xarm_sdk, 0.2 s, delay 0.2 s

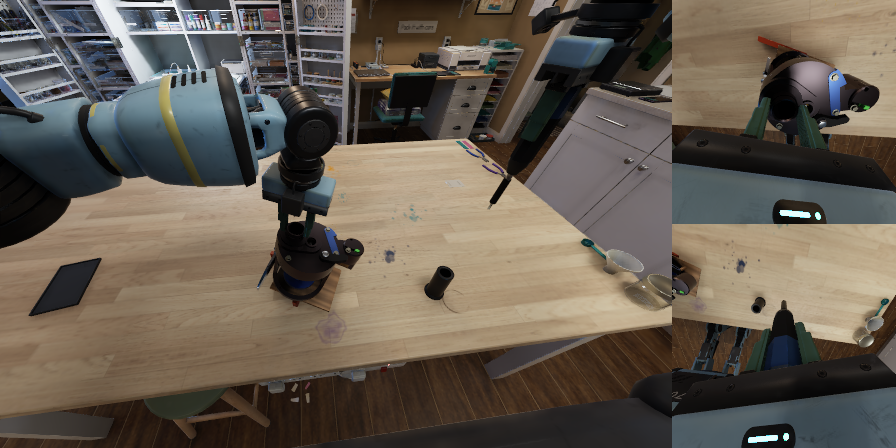R 539 -388 384, 0 0 -100, 39 -92 0, 32. L 519 36 220, 7 18 -98, -29 -94 -19, 37. Base. Head -6 45. Camera 202 -9 538, 70 -8 -71, -11 -99 0
right.set_servo_cartesian([538.8, -387.8, 384.5, -179.8, 0.2, 23.2])
right.set_gripper_position(244)
left.set_servo_cartesian([518.5, 35.9, 220.0, -168.8, -0.6, -17.2])
left.set_gripper_position(288)
base.move(0.0, 0.0, 0.0)
head.move(-6.3, 44.9)

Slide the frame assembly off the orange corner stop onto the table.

right.set_servo_cartesian([537.5, -387.7, 386.2, -179.9, 0.1, 23.2])
right.set_gripper_position(8)
left.set_servo_cartesian([517.9, 37.2, 223.7, -169.8, -0.8, -17.2])
left.set_gripper_position(208)
base.move(0.0, 0.1, 0.0)
